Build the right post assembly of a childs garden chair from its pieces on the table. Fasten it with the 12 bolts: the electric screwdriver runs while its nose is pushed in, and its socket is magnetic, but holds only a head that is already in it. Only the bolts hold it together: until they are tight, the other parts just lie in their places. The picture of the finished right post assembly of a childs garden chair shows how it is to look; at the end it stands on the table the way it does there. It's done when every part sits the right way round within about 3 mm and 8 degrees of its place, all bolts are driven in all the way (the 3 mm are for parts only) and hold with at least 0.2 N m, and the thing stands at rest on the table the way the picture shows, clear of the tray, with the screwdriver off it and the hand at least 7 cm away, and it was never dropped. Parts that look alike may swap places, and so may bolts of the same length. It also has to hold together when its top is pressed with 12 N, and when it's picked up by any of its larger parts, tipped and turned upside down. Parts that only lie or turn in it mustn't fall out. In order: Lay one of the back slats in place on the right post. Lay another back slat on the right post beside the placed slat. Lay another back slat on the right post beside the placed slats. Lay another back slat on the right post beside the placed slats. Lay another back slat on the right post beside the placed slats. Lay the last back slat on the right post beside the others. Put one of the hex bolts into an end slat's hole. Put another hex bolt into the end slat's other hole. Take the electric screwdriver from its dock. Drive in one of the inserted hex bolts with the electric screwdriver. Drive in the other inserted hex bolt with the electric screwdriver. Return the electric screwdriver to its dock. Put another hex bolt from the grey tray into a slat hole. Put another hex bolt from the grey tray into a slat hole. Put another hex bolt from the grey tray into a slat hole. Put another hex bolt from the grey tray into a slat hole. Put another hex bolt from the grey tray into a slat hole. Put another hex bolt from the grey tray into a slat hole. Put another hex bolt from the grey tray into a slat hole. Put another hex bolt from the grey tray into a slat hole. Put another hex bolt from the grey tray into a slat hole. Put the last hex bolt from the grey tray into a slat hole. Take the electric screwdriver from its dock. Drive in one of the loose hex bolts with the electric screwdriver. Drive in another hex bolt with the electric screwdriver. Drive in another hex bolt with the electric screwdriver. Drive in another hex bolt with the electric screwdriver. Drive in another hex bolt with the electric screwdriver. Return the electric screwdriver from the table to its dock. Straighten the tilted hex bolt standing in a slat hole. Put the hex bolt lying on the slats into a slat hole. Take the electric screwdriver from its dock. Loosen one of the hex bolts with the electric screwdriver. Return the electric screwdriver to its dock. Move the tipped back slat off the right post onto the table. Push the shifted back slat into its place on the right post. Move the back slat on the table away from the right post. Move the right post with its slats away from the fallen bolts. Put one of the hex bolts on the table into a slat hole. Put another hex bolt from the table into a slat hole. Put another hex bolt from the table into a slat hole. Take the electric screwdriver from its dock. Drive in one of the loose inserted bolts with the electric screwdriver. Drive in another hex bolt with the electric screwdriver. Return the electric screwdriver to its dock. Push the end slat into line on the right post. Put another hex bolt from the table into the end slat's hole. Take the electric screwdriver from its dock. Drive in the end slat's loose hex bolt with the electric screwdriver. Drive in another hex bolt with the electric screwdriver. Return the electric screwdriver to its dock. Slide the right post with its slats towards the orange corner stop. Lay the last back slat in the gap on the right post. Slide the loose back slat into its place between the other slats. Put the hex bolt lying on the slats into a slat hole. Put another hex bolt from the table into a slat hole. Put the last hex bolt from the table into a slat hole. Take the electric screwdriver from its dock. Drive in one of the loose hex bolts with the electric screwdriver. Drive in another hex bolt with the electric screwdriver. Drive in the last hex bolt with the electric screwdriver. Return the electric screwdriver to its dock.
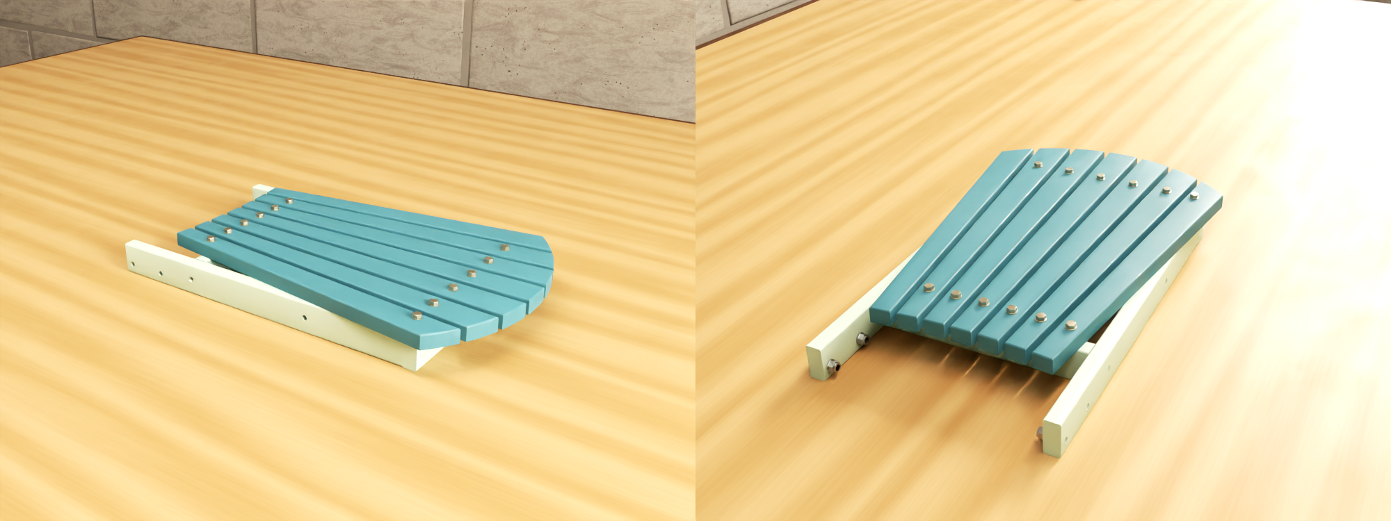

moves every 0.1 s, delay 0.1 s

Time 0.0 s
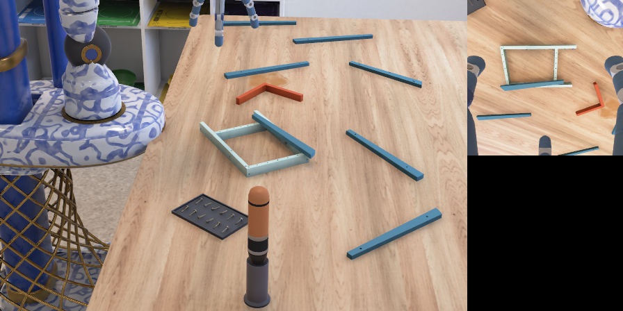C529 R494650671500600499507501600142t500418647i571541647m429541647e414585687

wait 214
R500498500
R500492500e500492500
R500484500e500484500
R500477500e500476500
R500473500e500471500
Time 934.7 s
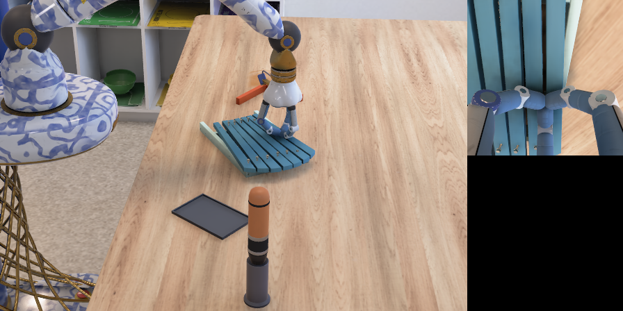C529 R530718670499600500600501502000t500491633i506503633m493504633e464608662

R500498500
R500495500t500505498i495498497m505497496
R500491499t500505497i494497496m506496495
R500489500m507496495
R500488500t500506496i493496495m507496494
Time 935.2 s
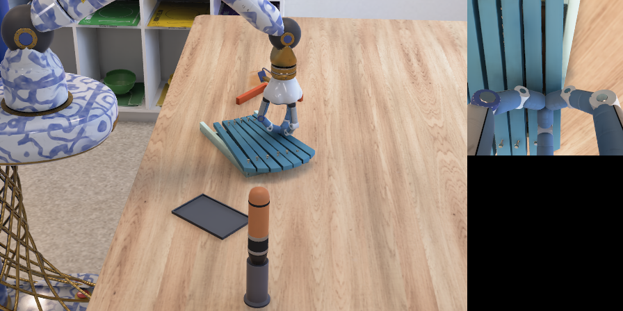C529 R530715670500600500600500502000t500492633i507504632m493504632e463606662

R499488500
R494488501
R488489503500501500500
R478493507500504500500
R469498509500506501500
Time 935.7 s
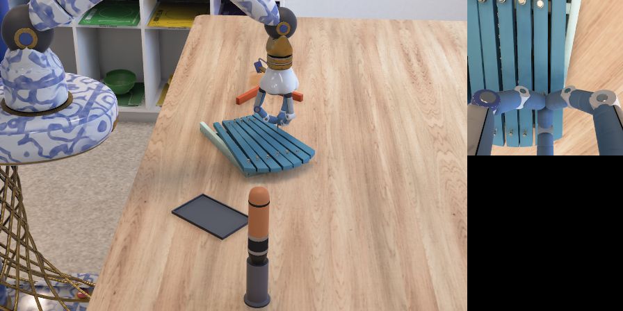C529 R525710671500600500600500500000t500492633i507504633m493504632e459599662

R463500511500506501500
R460500511500507500500
R461499511500507500500
R465499510500506501500
R470500509500505501500
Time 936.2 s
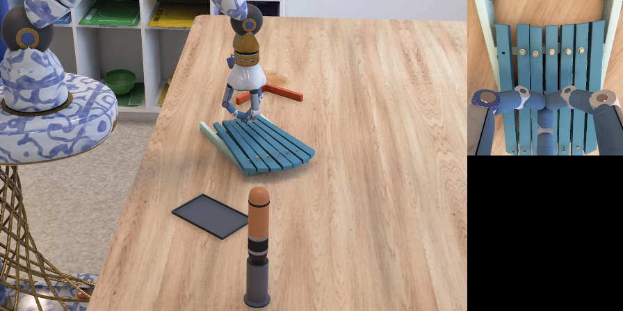C529 R507710675500600500599500489000t500492633i507504633m493504632e451590665

R473500508500505501500
R477501507500504501500m508495494
R481501505500503501500
R488504504i493497495
R493506502
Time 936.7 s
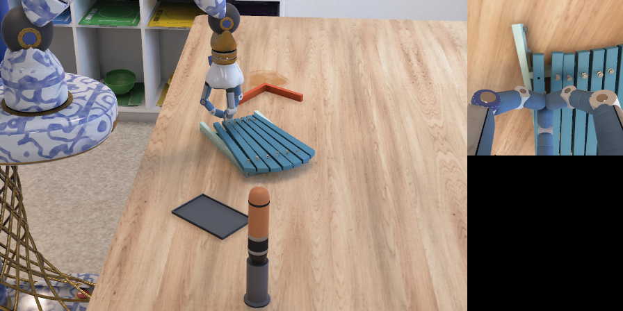C529 R494711678499600500598501482000t500492633i507504633m493504632e445584668

hold
hold
hold
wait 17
Rm508496493
hold
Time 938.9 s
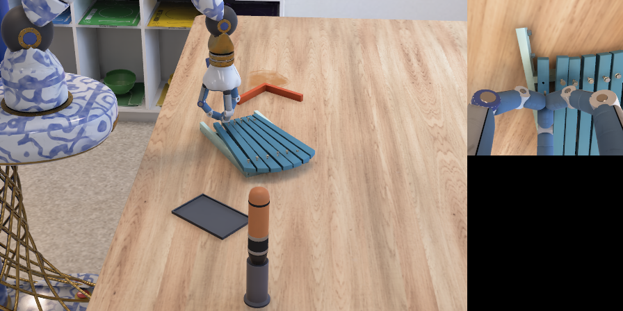C529 R493712679499600500598501482000t500492633i507504633m493504632e445584669

hold
hold
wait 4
R499501501
R498501503
R497501505
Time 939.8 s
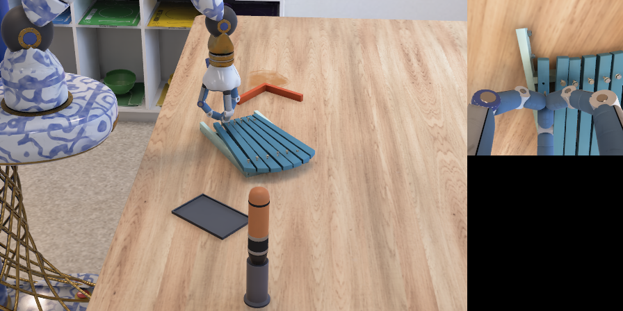C529 R493712679499600500598501482000t500492633i507505633m493504632e445584669

R497501505
R497502504
R498502502
R499502500
R500502499
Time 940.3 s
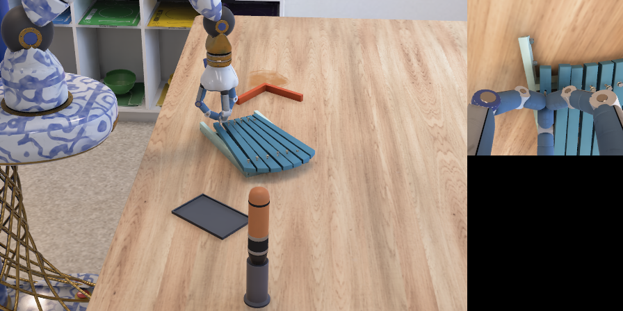C529 R492713681499600500598501482000t500492633i507505633m493504632e445585670

hold
R500501500i493497496
R500501500
R500502500
Ri493497494
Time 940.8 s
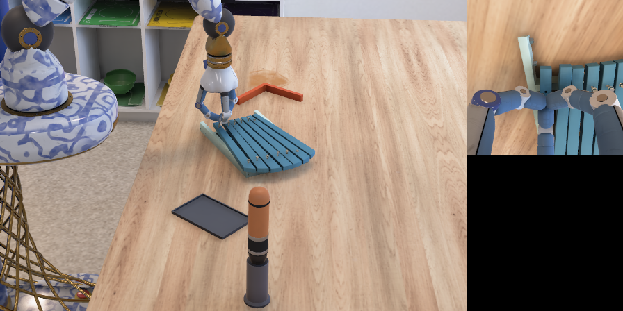C529 R492714680499600500598501482000t500493632i507505634m494505631e446585670

R500501500i492496494m507495495
R500502500
R500502500m506496496
R500502500i492496493
R500502500t500504497
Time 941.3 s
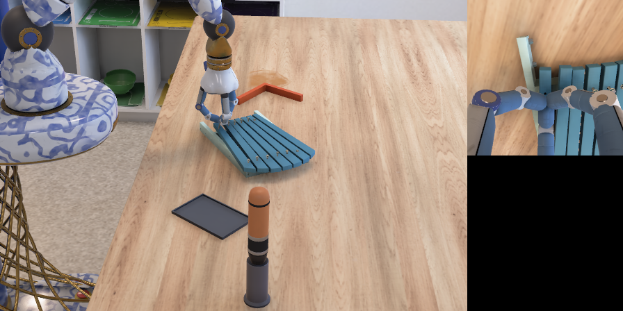C529 R492715680499600500598501482000t500493632i507505634m495504631e446586670

R500503500
R500503500
R500503500t500504497i493495494m505496496
Rt500504498i494495495
R499501500
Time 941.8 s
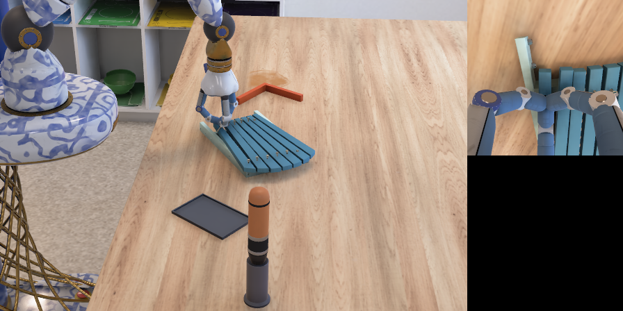C529 R492716681499600500598501482000t500494631i505504632m495504631e447587670

R499501500
R500502500
hold
hold
hold
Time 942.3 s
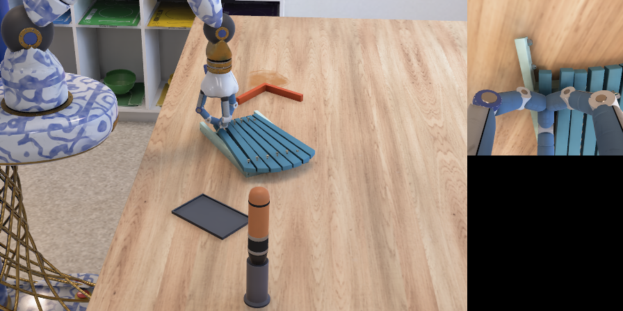C529 R492717681499600500598501482000t500494631i505504632m495504631e448587671

hold
hold
hold
hold
hold
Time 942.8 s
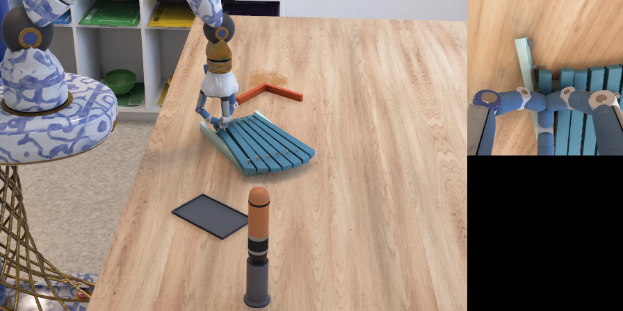C529 R492717681499600500598501482000t500494631i505504632m495504631e448587671

Rt500502498i496497496m503497497
Rt500497500i501500499m498500500
Rt500494501i505502500m495502501
Ri505502501m495503502
hold
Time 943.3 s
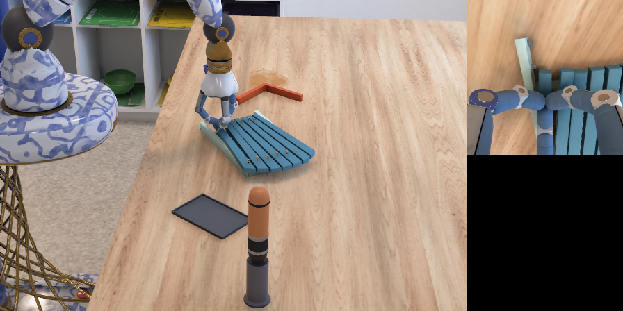C529 R492717681499600500598501482005t500489632i509506632m491505632e448587671

Rm498501501
R500496500t500499500
R500492500t500498500i502501500m497501500
R499488499t500497500m497502500
R500485499i502501500
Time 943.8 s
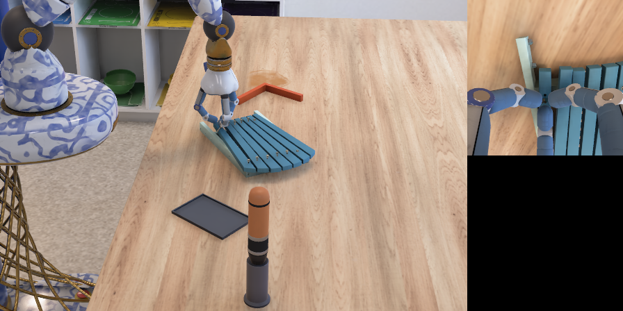C529 R492714680499600500598501482011t500486632i512507633m488507632e446585670

R502488496m499501500
R504493493
R503497494500501500500
hold
hold
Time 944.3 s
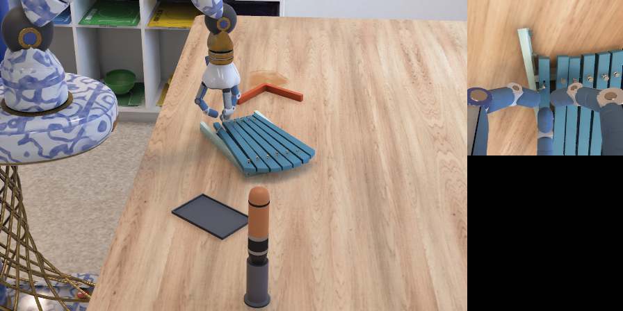C529 R493711678499600500598501481014t500485632i513507633m487508632e445583668

hold
hold
hold
hold
hold
hold
R500500500
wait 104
R500500500500499500500t500501500i499499499m501499500
R500500500500489500500i498499499m502499499
R500500500500475500500t500505497i493496495m507496495
R500500500501465500500t500508495i488493492m511494492
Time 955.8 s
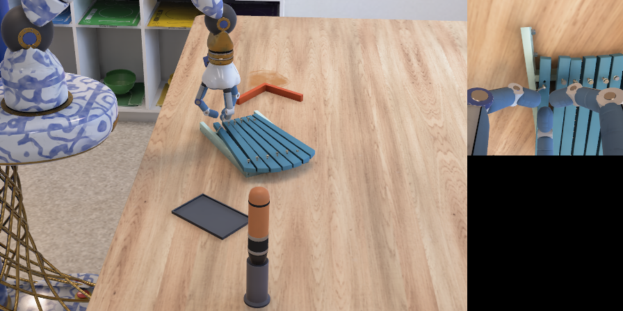C529 R493711679499600500600501498009t500487632i511506631m490506631e445583667

R500500500501462500500t500508495i489494492m511494492
R499500500500462500500t500497503i504503504m496502504
R499500500500462500500t500496504
R500500500500462500500i504503504
R500500500500463500500
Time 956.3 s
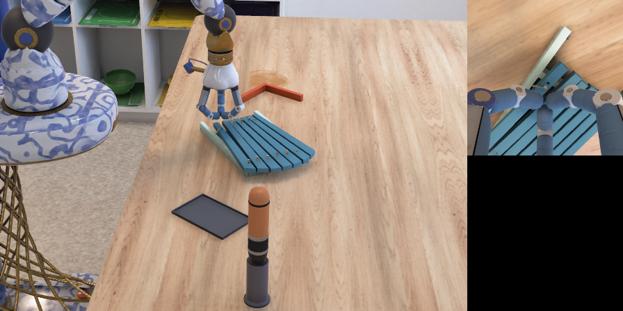C529 R493711679499600500583501556007t500488632i509506632m490505631e446584662

R500500501500463500500
R500499500500463500500
R500499500500463500500
R499500500500462500500
R499501500500462500500
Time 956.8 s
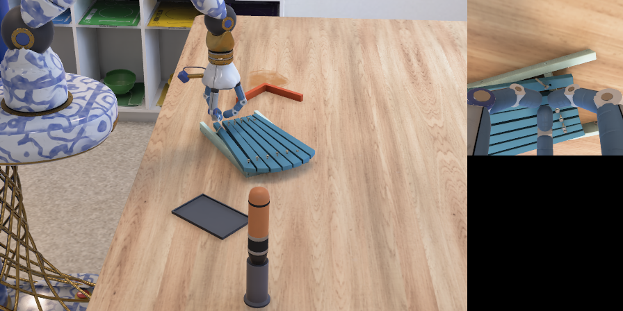C529 R493711679500600499522501598009t500487633i510506633m489506632e448585654

R499500500500463500500
R499500500500463500500
R500500500500463500500
R500500500500463500500
R500500500500463500500
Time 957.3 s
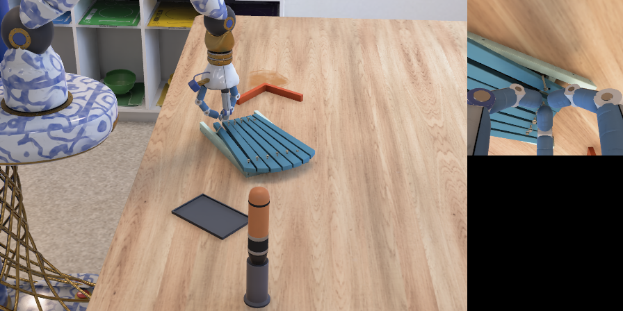C529 R492711679500600499456501590009t500487633i510506633m489506632e450586648

R499500500500473500500
R500500500500488500500
hold
hold
hold
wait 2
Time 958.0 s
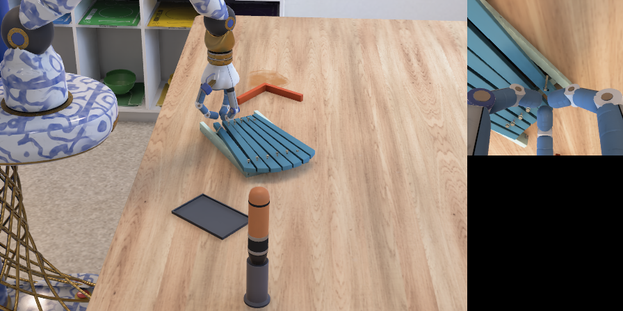C529 R492711679500600499436501577009t500487633i510506633m489506632e451587646

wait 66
R500504500500500502500
R499509500500500503500
R500511500500500504500
R500511500499500503500
R500510500
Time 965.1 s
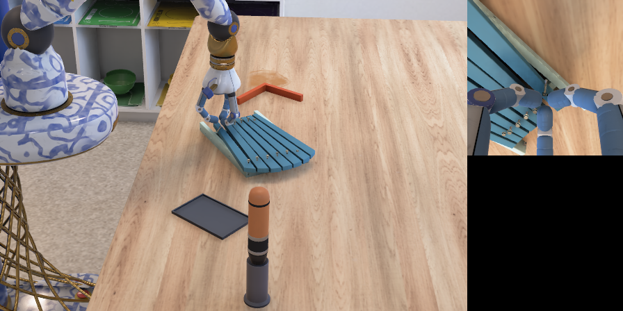C529 R492715679495600499436498577009t500487633i510506633m489506632e454591646

R500508501
hold
R500501500
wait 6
R500501500
hold
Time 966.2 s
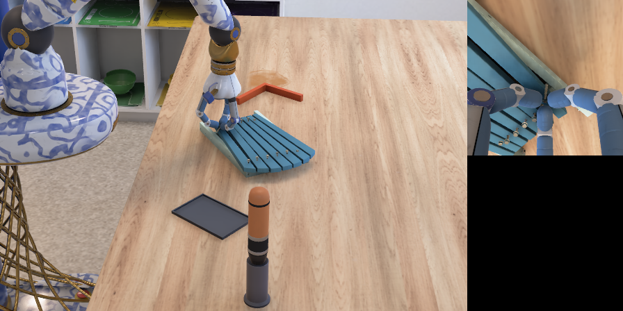C529 R492717679495600498436498577009t500487633i510506633m489506632e455592646

hold
R500500500
R500501500
hold
hold
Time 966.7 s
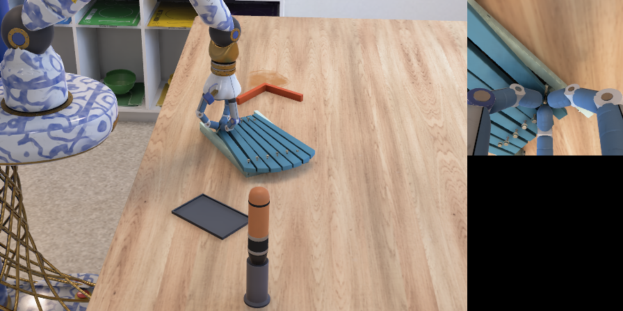C529 R492718679495600498436498577009t500487633i510506633m489506632e456593646

R500500500
hold
R500501500
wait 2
R499501500
hold
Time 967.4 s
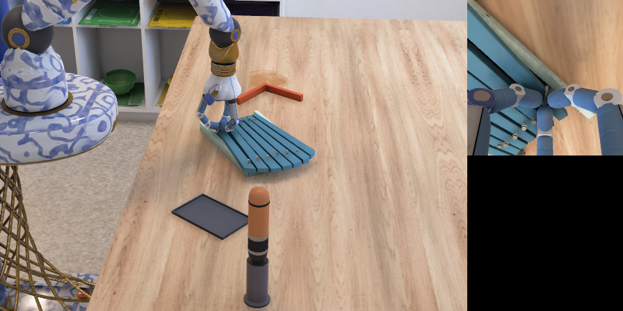C529 R492719679495600498436498577009t500487633i510506633m489506632e456593647

R500500500
hold
hold
hold
hold
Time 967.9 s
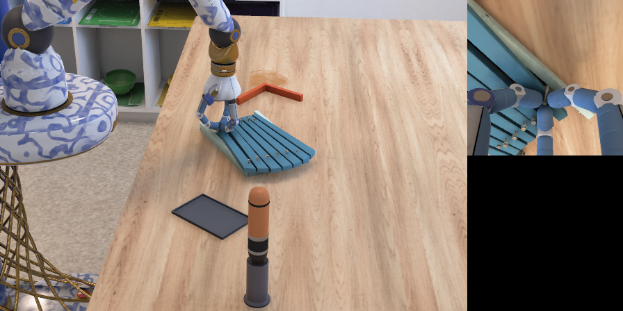C529 R492719679495600498436498577008t500488632i510506633m489506632e456593647

hold
hold
hold
hold
hold
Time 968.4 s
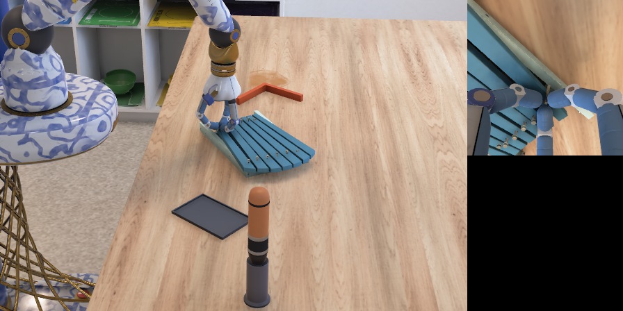C529 R492719679495600498436498577008t500488632i510506633m489506632e456593647

hold
hold
hold
hold
hold
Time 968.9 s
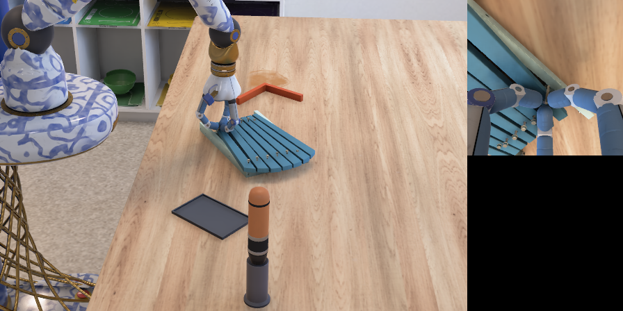C529 R492719679495600498436498577008t500488632i510506633m489506632e456593647

hold
hold
hold
hold
hold
